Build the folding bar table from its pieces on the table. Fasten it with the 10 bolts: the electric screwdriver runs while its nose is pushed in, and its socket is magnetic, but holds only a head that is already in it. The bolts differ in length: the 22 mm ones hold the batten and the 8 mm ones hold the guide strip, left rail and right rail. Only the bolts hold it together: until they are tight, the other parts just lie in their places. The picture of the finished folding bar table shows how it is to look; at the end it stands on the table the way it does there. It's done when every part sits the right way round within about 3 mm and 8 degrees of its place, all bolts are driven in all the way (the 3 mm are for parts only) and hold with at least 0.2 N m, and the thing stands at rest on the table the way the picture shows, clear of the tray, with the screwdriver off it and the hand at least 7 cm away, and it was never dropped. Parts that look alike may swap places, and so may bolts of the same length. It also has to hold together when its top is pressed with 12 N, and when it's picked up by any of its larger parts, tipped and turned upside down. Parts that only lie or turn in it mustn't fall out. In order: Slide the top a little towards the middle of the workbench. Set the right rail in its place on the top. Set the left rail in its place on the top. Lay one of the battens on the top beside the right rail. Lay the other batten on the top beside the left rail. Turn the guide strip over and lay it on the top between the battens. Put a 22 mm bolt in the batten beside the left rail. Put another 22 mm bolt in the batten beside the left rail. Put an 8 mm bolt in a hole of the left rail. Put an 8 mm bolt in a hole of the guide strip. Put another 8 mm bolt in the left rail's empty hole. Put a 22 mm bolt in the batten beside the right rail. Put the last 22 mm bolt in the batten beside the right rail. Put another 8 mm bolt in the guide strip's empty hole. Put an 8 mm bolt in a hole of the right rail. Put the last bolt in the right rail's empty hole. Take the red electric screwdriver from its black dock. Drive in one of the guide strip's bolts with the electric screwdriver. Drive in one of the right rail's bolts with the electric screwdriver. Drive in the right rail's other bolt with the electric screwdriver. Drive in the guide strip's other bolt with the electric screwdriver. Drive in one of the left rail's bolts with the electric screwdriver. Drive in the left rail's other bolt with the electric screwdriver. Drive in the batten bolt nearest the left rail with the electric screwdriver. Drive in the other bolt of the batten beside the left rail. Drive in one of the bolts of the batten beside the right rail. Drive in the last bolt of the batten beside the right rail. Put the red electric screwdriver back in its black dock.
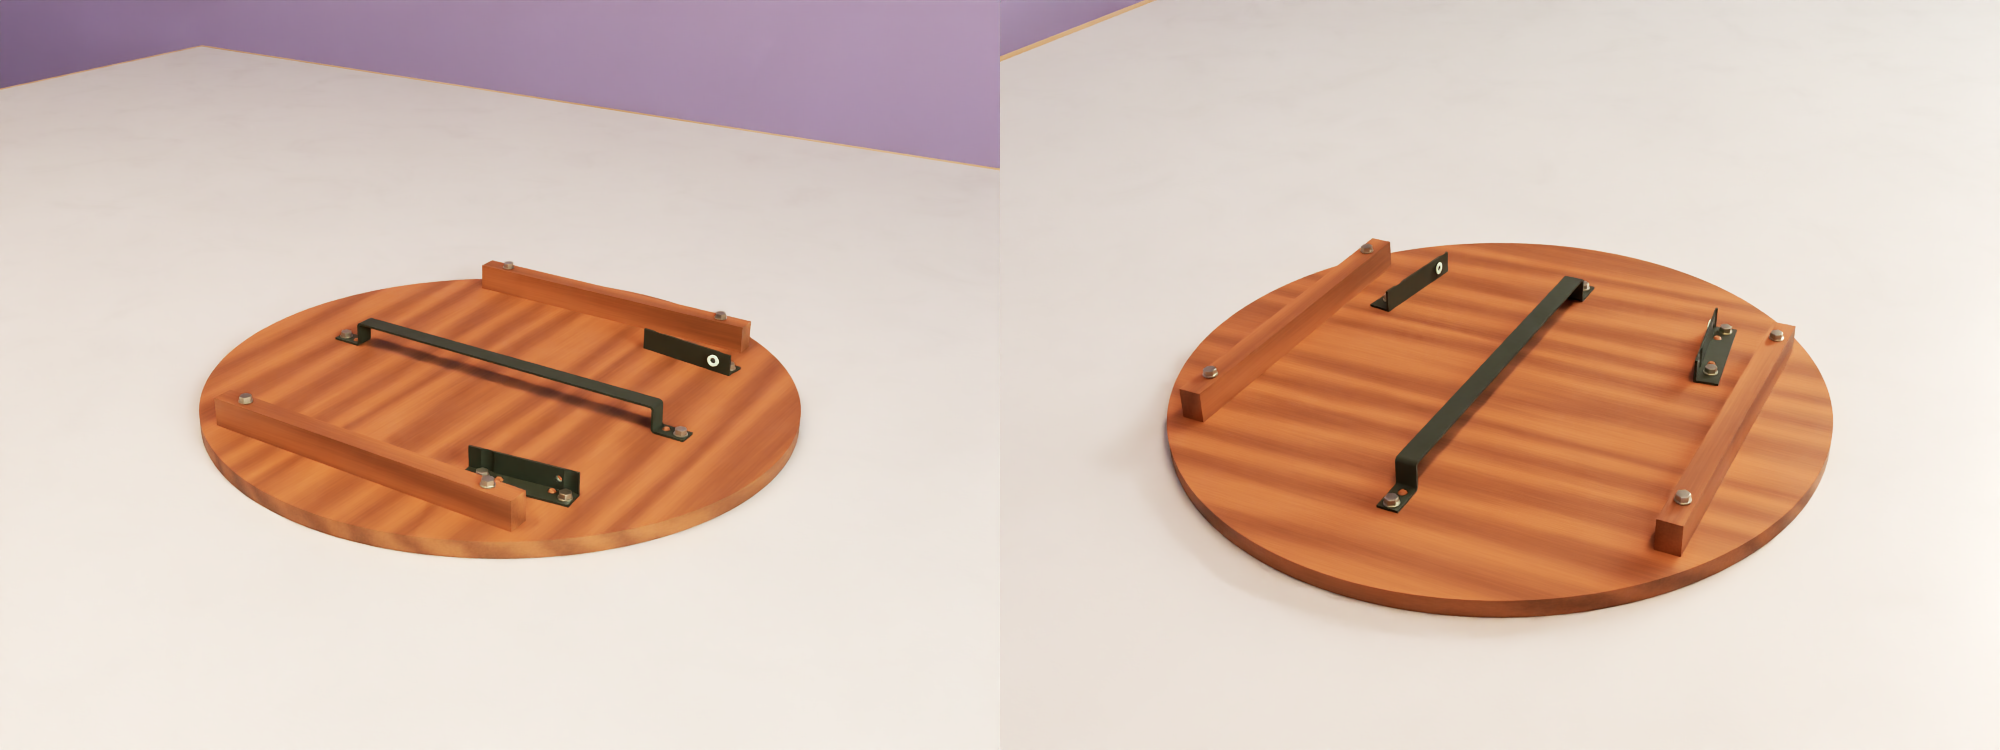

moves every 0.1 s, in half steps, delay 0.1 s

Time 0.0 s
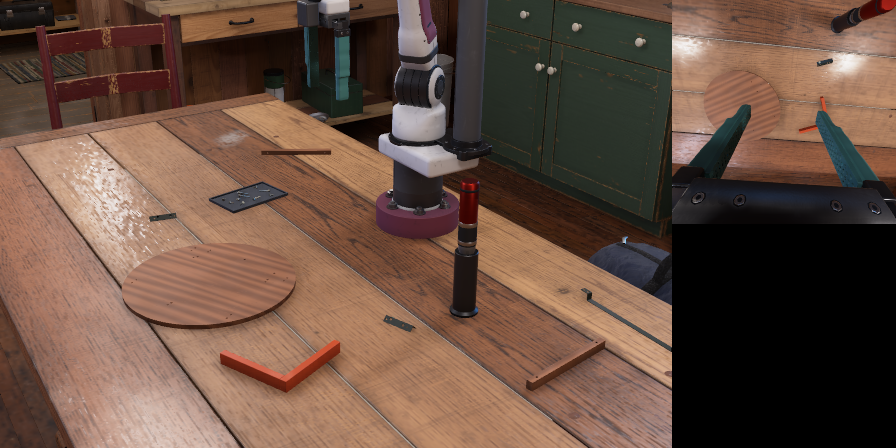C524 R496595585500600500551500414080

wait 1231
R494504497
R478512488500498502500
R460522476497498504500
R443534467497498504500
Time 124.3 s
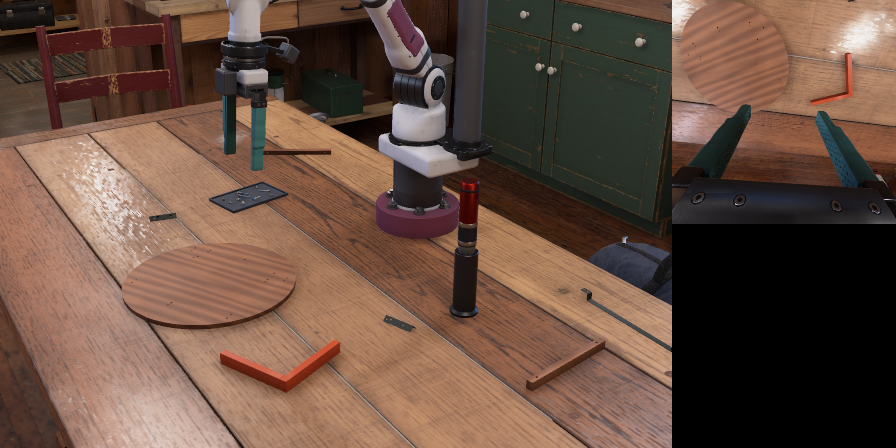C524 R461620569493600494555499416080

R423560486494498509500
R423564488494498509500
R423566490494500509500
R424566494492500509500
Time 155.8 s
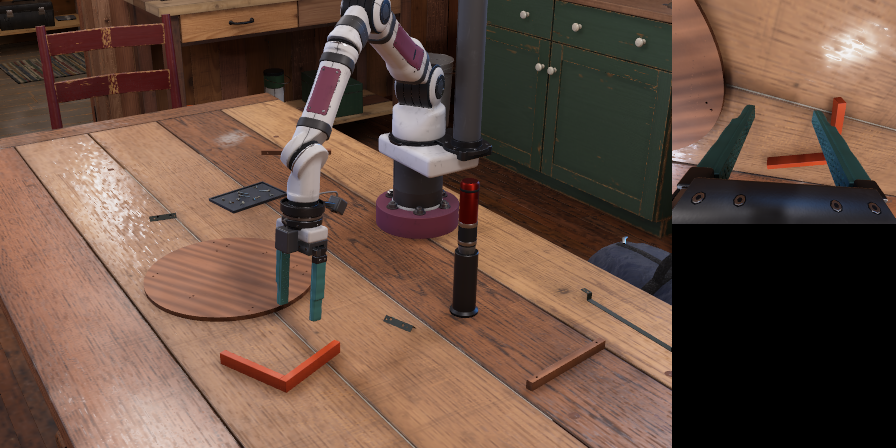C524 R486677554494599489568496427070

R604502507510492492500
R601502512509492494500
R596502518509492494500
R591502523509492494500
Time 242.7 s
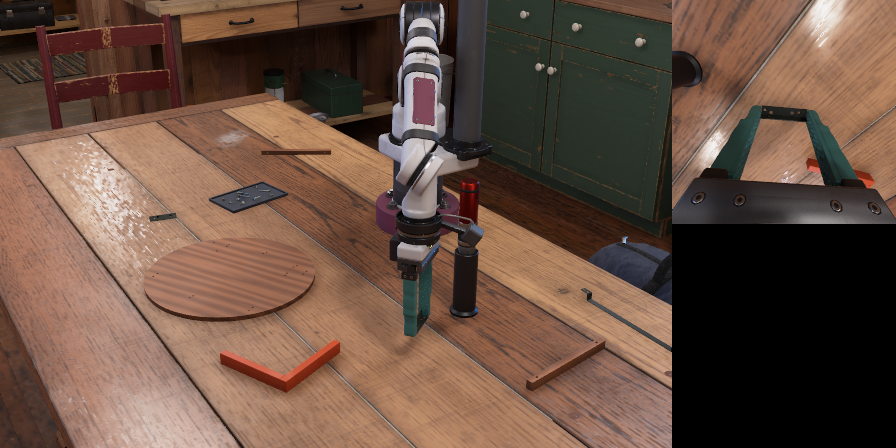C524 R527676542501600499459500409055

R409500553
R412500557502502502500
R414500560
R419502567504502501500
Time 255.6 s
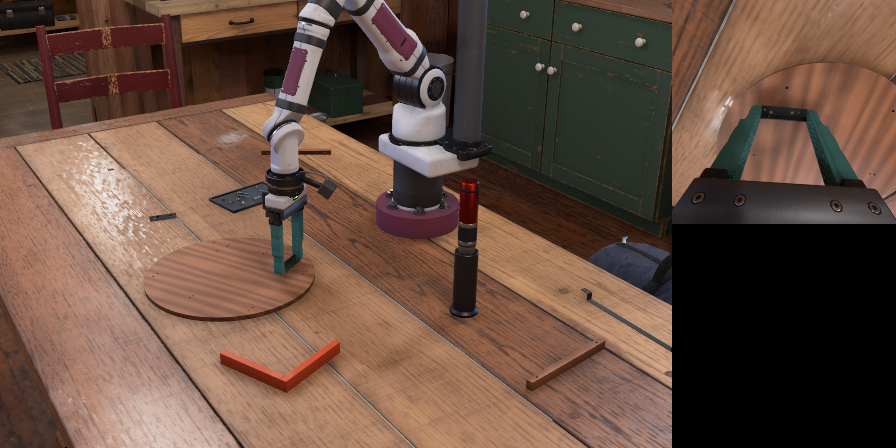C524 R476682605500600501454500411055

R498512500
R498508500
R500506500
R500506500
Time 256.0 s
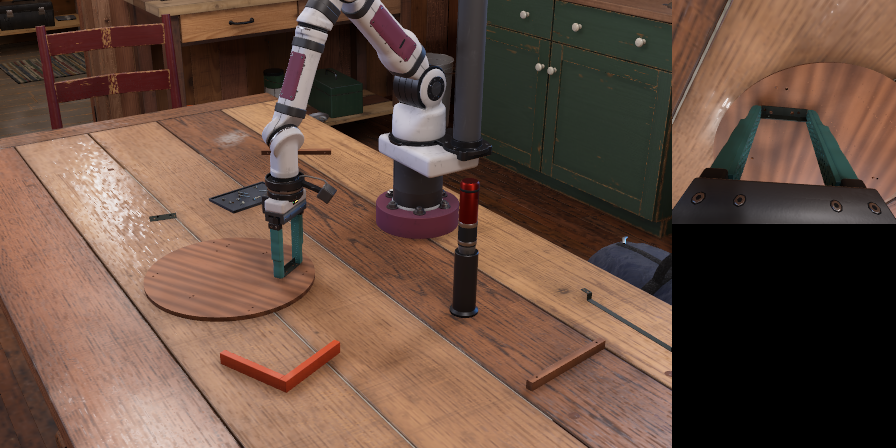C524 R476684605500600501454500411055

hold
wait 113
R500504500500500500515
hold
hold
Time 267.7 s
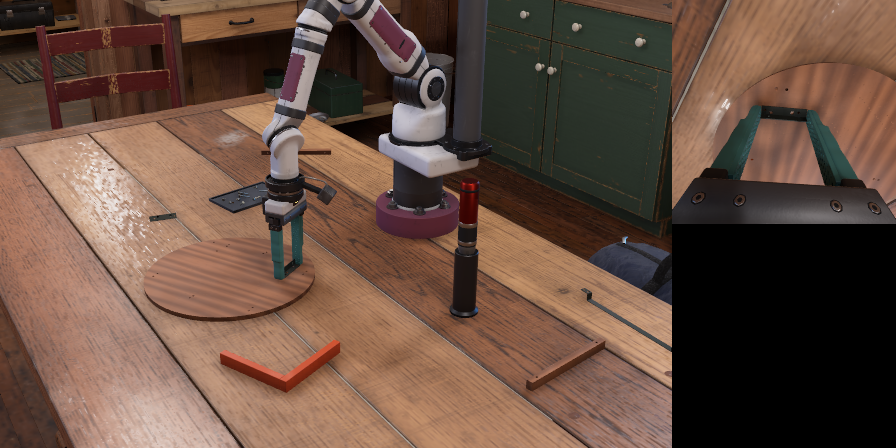C524 R476685605500600500454500411055

hold
hold
hold
hold
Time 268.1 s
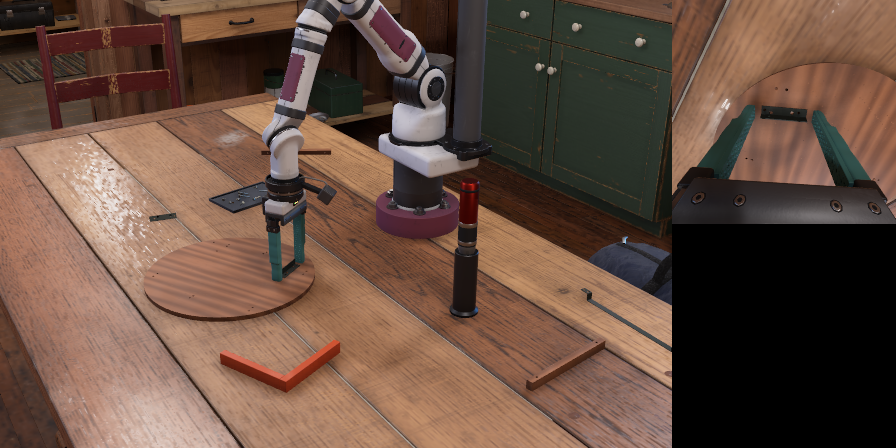C524 R476685605500600500454500411070

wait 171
R498498500
R498480500
R494462499500496500500
R476452500500486498500
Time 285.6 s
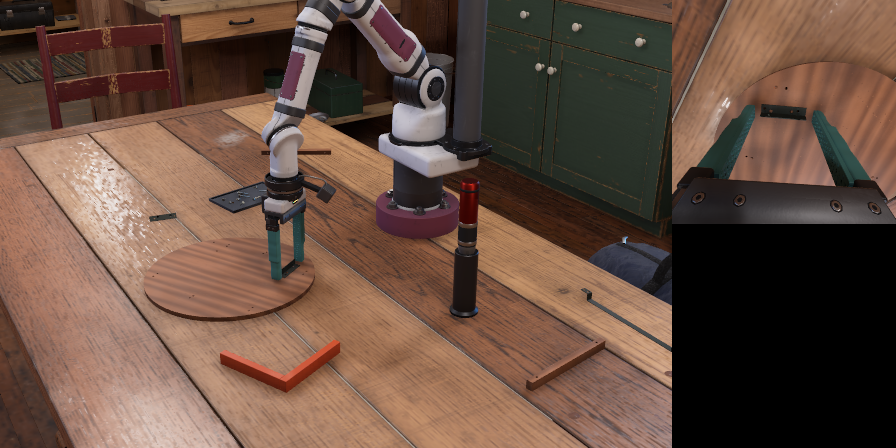C524 R476683605500600500454500411070

R453450502500474498500
R436464507501462496500
R427482511501456496500
R422494516499454496500
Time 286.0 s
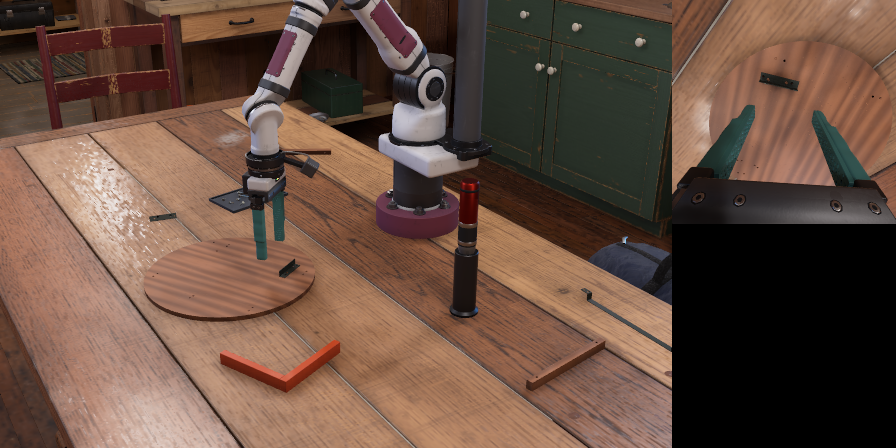C524 R466673605502600500471500404070

R421498518497454495500
R423500523496454497500
R426500529496454499500
R427500533494454497500
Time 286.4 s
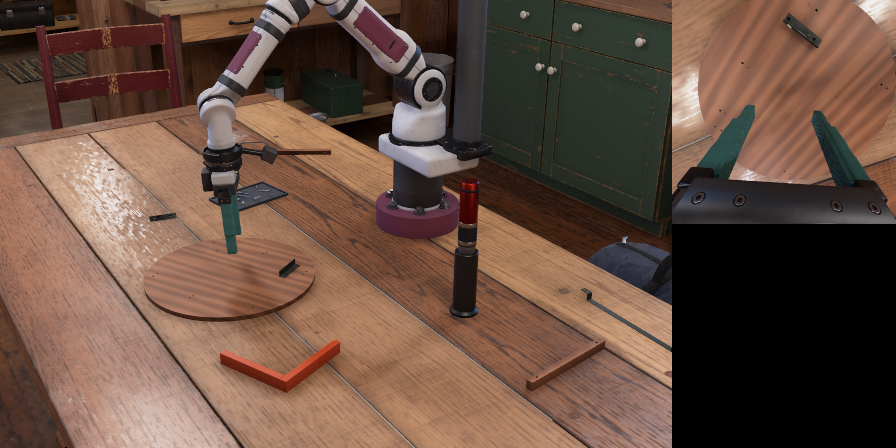C524 R450672609506600499506499400070

R428500538492454497500
R431500542490454498500
R437500545490454500500
R440502548489452502500
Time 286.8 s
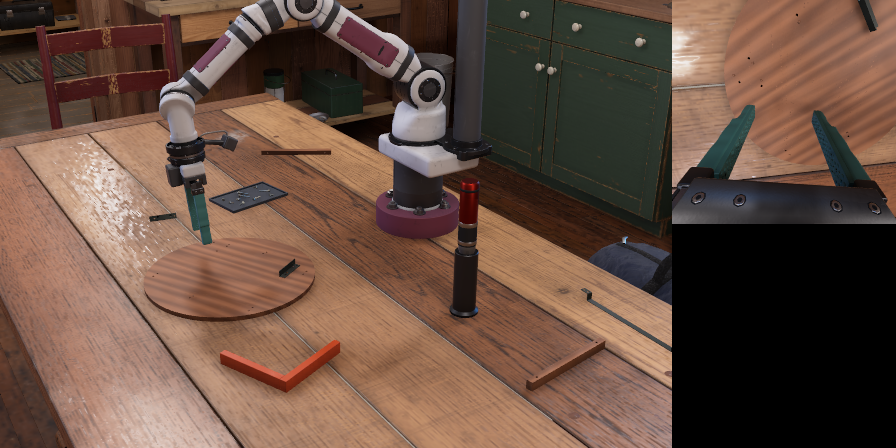C524 R434672617510599495540492409070

R444502549489454502500
R448502552487454502500
R452504554486454501500
R455504557485454503500
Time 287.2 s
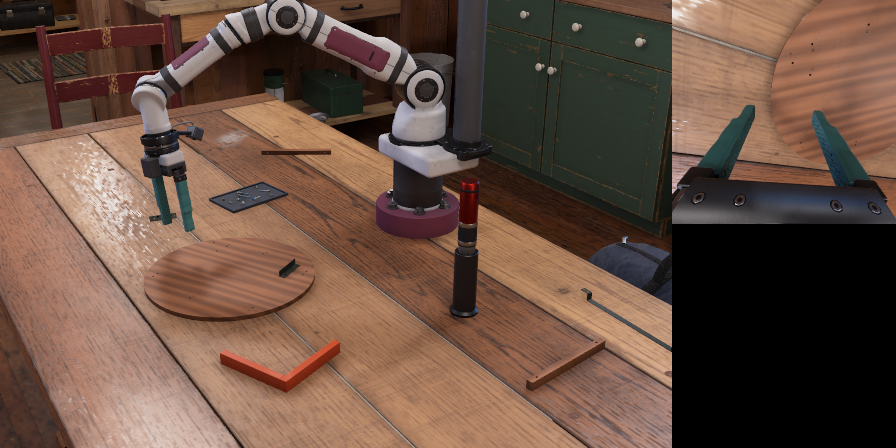C524 R422672628513599490570484430070

R459504558485454505500
R463504560484454507500
R466506563484454509500
R470506564482456509500
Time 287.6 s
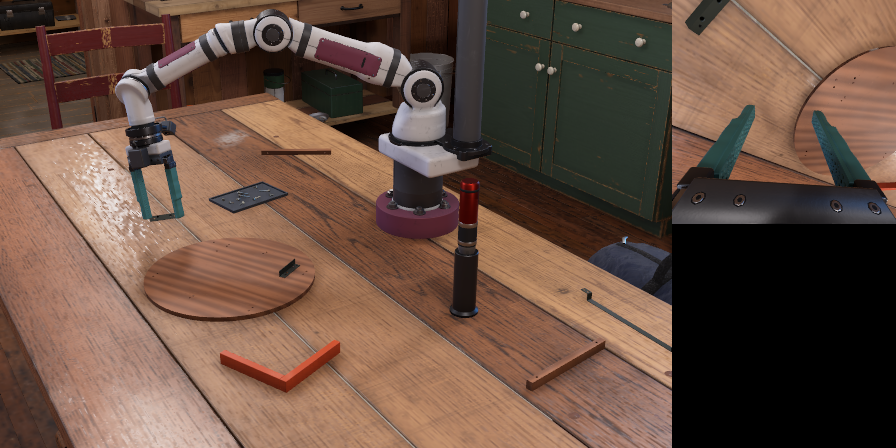C524 R412673641515597482590479461070

R474506566482456511500
R480508567481456515500
R484508568481454515500
R487508569483456517500
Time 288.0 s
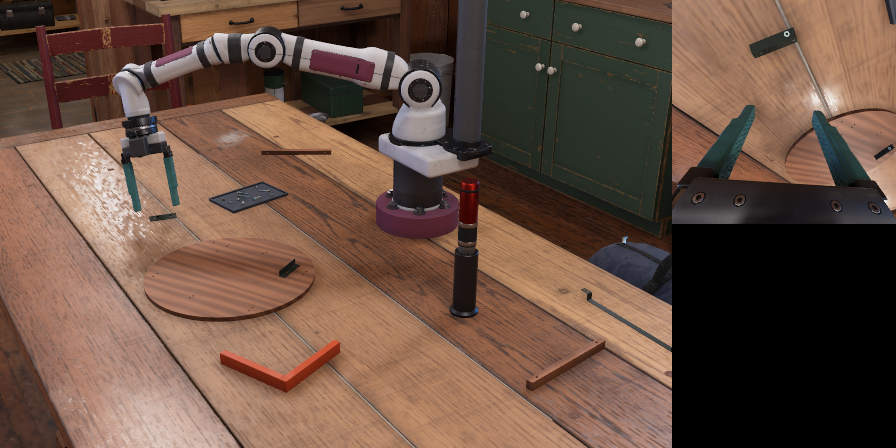C524 R407674656514595473599484497070

R492512566483458517500
R497518550487468514500
R499520530492480511500
R499514514
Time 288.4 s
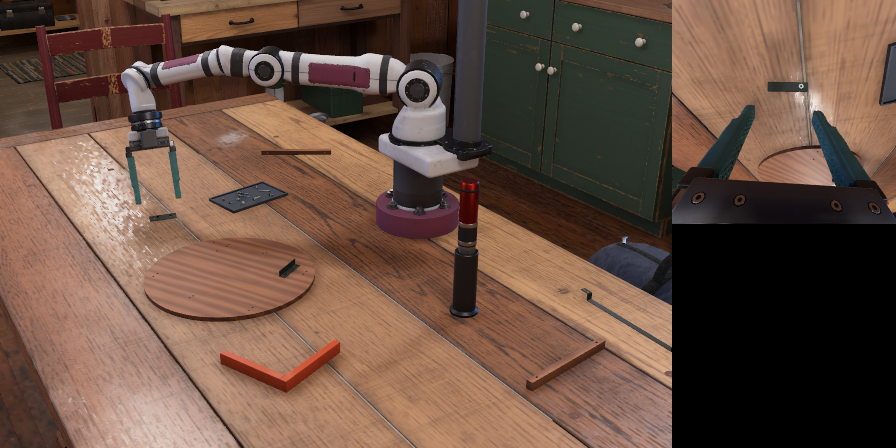C524 R405677670513593465596497528070

R499506506500498502500
hold
R500498500500500500500
hold
hold
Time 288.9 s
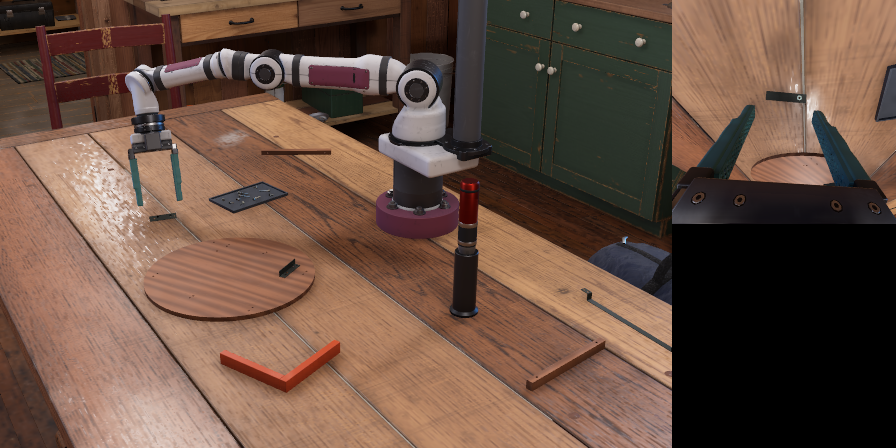C524 R405678672512593464595500532070

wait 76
R500502500
R500510500
R502520500
R502524500
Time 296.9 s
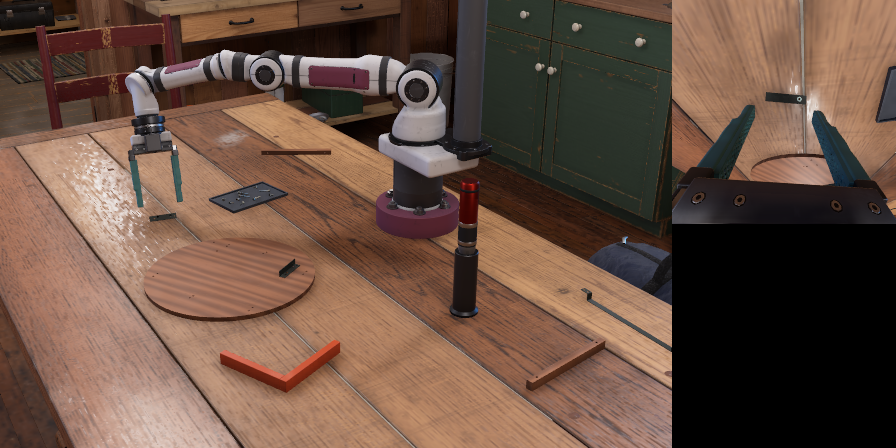C524 R405680672512593464595500532070

R502524500
R500522500
R500520500
R500512500
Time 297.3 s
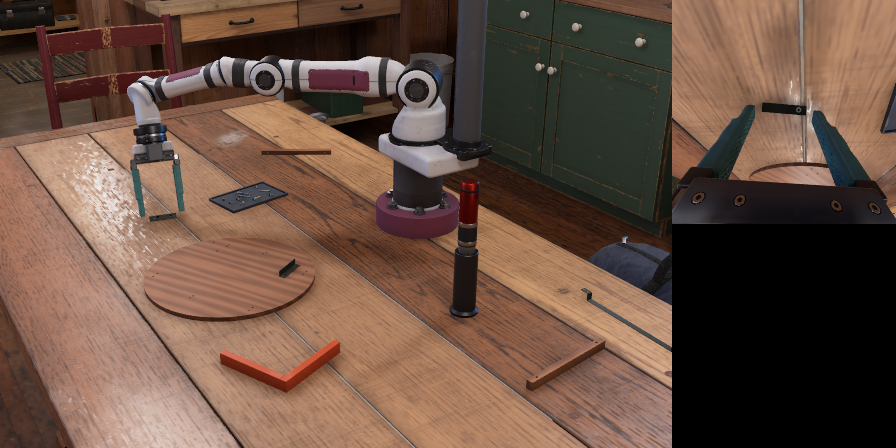C524 R405685672512593464595500532070

hold
hold
R498500500500500500460
R500500500500500500460
R500500500500500500460
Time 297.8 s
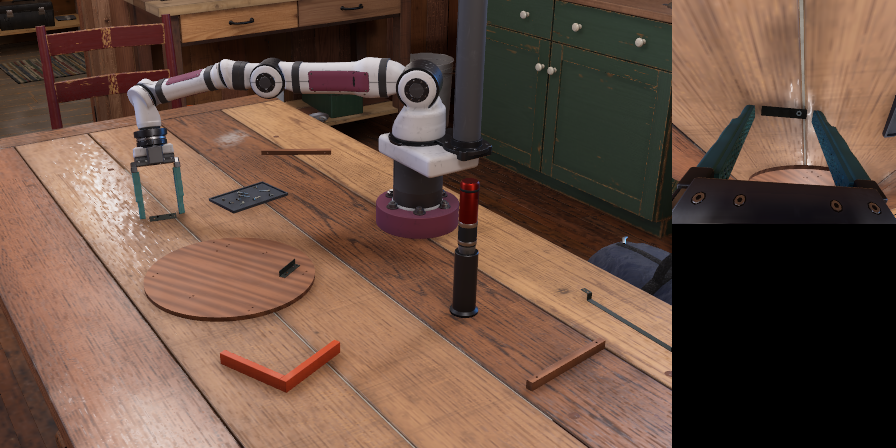C524 R405686672512593464595500532069

R500498500500500500460
R500500500500500500490
R500500500500500500490
R500500500500500500490
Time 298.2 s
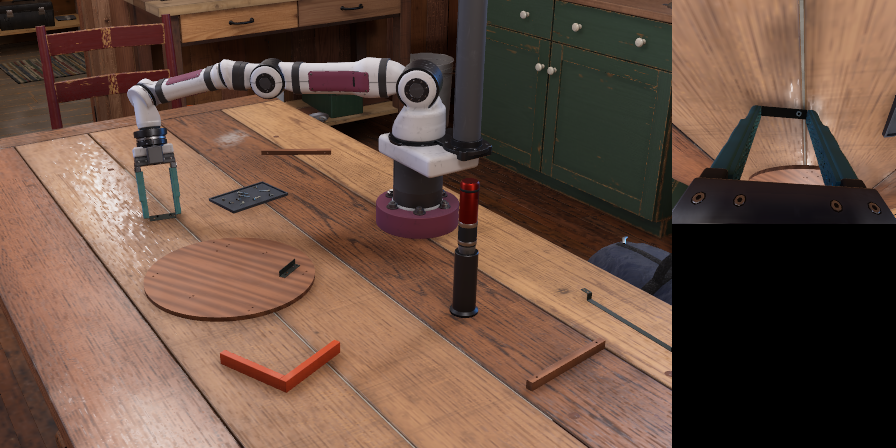C524 R405686672512593464595500532055

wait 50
R500498500502500500500
R500496500508500501500
R500496500515500505500
R500494500527500509500
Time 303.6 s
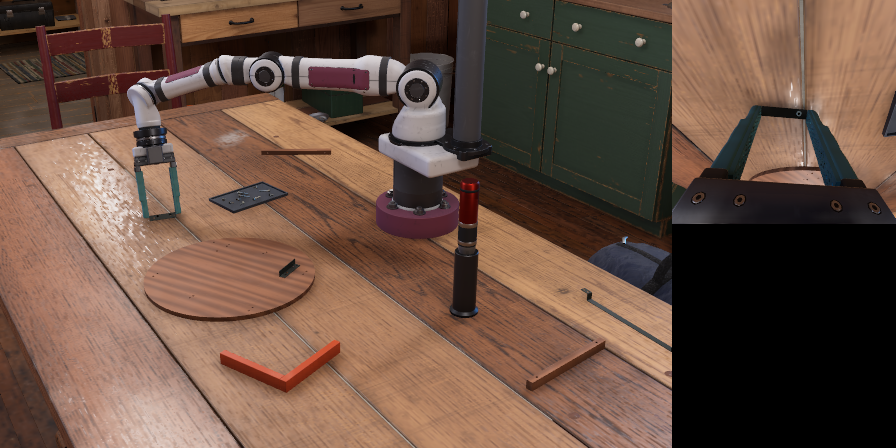C524 R405686672511594468595500532055

R500494500536500513500
R502494500544500514500
R502494500548500515500
R500494498550498515500
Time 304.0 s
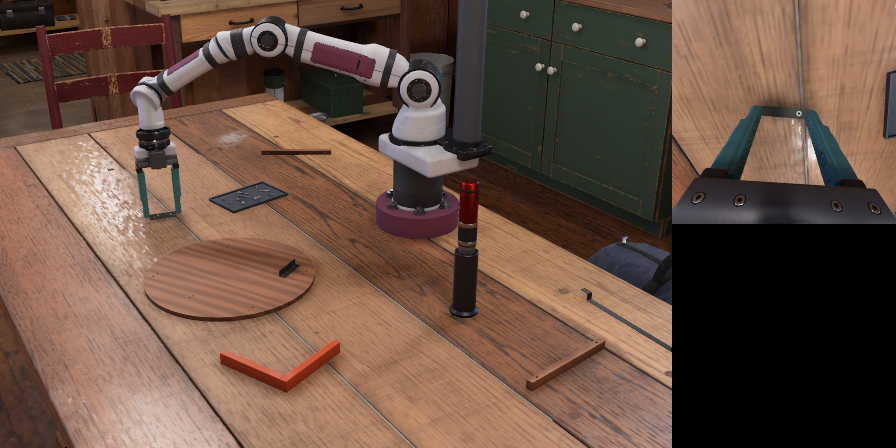C524 R406685672501600496595500531055

R501494496550498515500
R501496496548500515500
R500498498548500515500
R502500498548500515500
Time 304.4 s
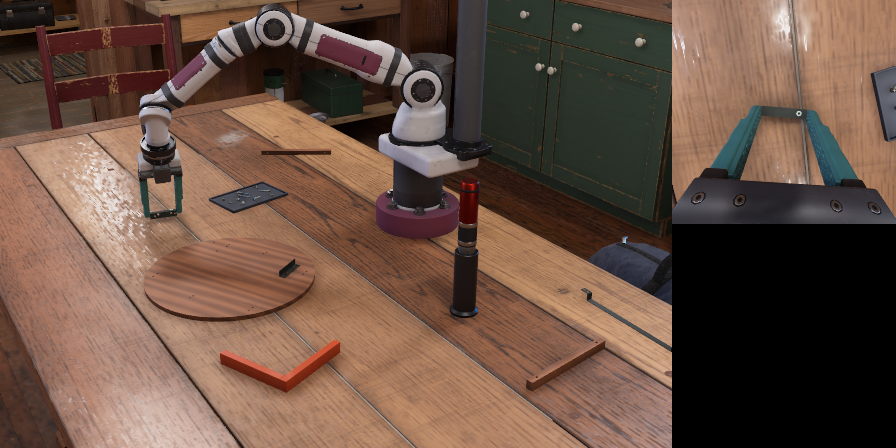C524 R406684671489594532595500532055

R503500496550500515500
R501502496550500517500
R499502496550500517500
R499502496546500516500
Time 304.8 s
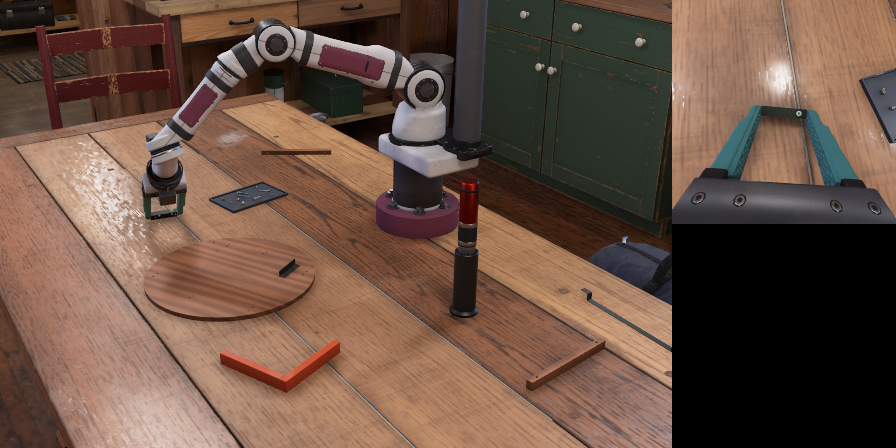C524 R406684670479575563595500532055

R501502496542500516500
R500502498538500513500
R500502500531500510500
R502504500521500508500
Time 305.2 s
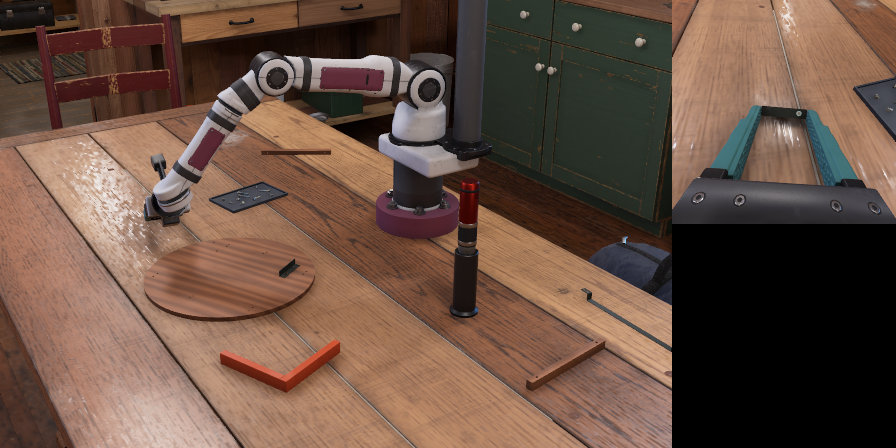C524 R406684670472550582595500532055

R502502500511500504500
R502502500
hold
R500500500500500500500
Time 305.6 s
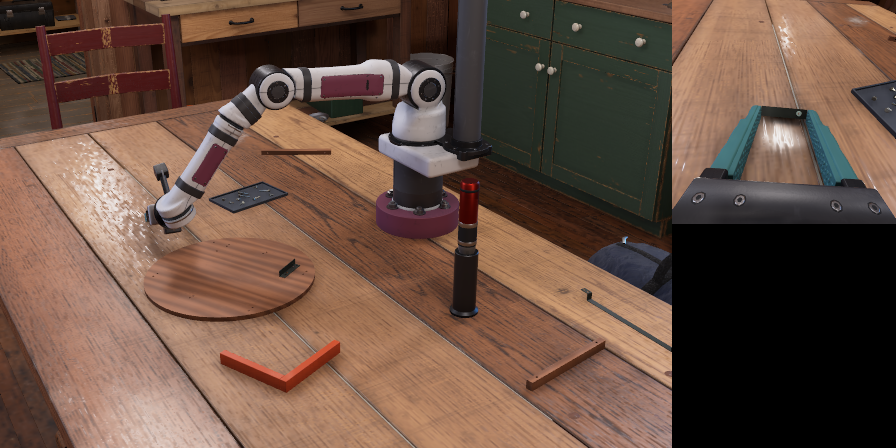C524 R407684670471542586595500532055

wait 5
R500500500500500500515
hold
hold
hold
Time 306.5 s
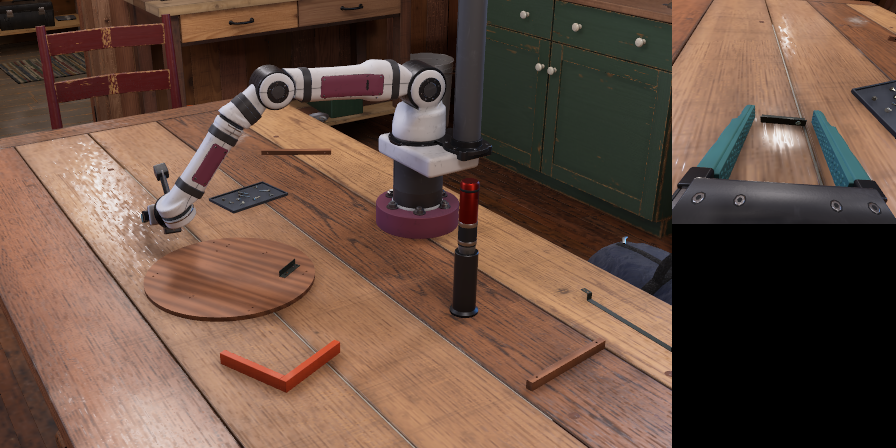C524 R407684670471542586595500532070

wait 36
R500500500496500499500
R500498500489500496500
R500496502477500492500
R500498502464500487500
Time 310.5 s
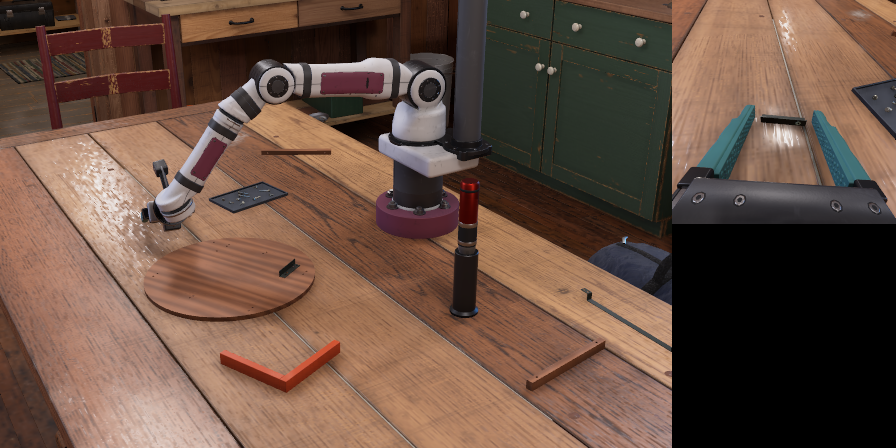C524 R407684670472548583595500532070

R502502500456502484500
R500502498452502483500
R500502498452500483500
R500500498452500483500
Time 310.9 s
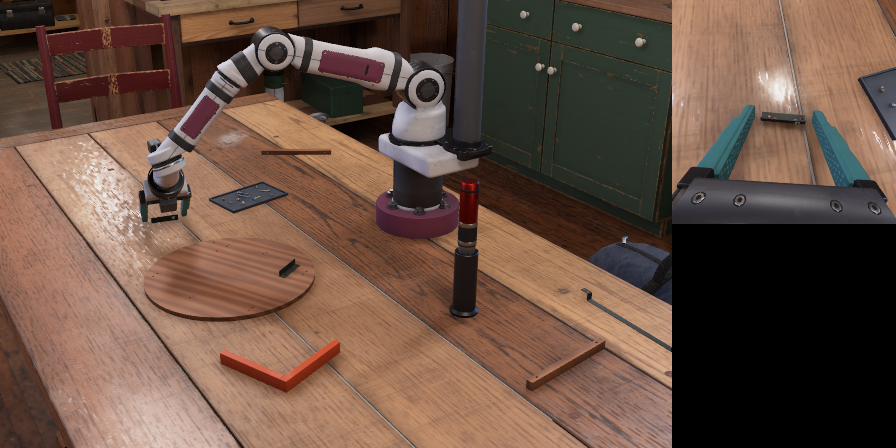C524 R407684670480576562595499532070

R500500498452500485500
R501498496452500485500
R501498496452502483500
R503500496452502483500
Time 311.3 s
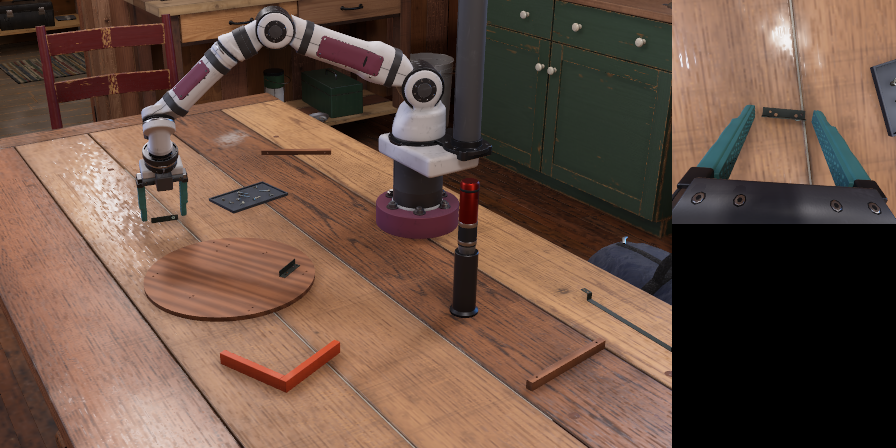C524 R407684669490594532595500532070

R503500496456500486500
R501498496465500490500
R501498496475500491500
hold
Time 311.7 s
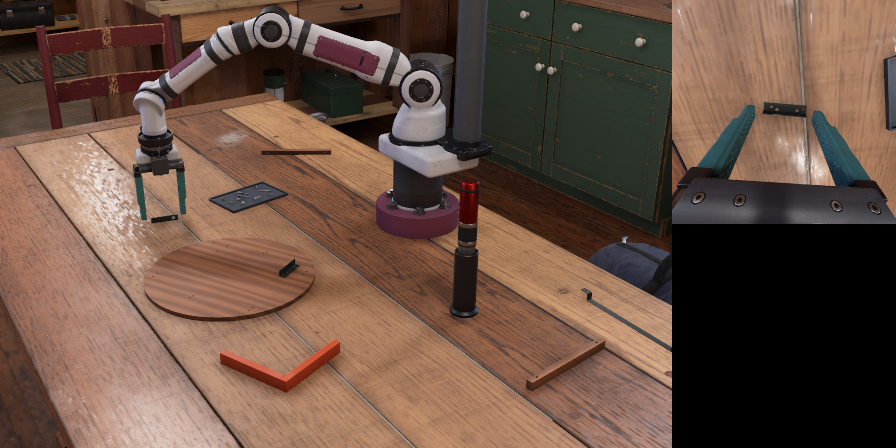C524 R407684668499600503595500531070

hold
hold
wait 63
R500504500
R500510502
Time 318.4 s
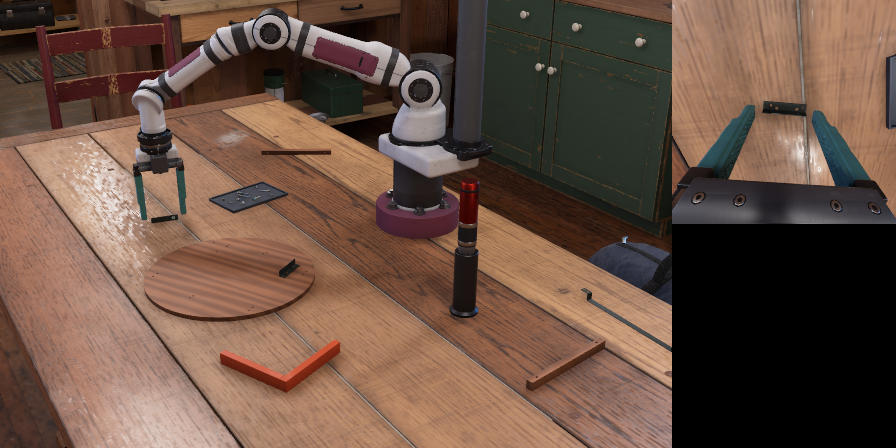C524 R407684668500600500595500532070

R499514504
R499512504
R500508502
hold
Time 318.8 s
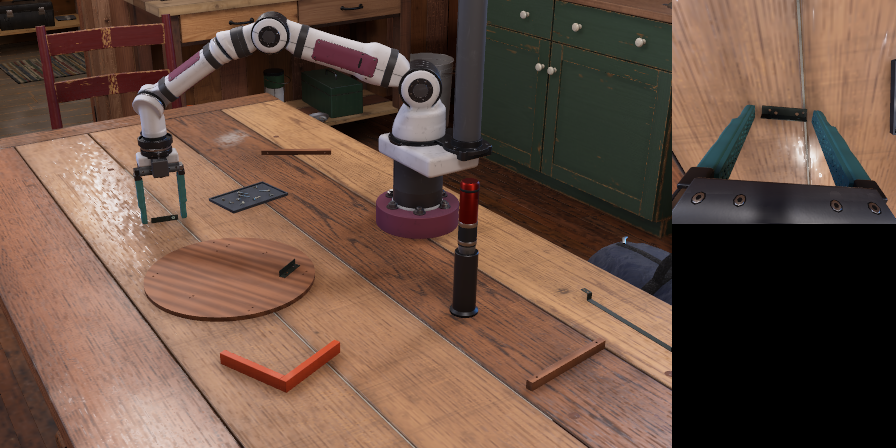C524 R407687669501600500595499532070

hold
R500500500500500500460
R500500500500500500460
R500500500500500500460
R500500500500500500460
